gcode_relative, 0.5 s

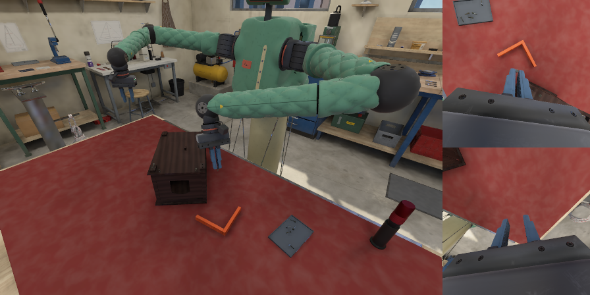R 676 -436 1041, 0 1 -100, 71 -71 -1, 30. L 719 229 973, 21 37 -91, 85 -52 -2, 6. Base. Camera 1141 603 1434, -63 -53 -56, -65 76 1

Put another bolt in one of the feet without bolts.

T1 G91 G1 X0.0 Y-0.6 Z-0.2
T2 G91 G1 X13.8 Y-59.0 Z7.3 A9.3 B-6.9 C-0.4 S0.0
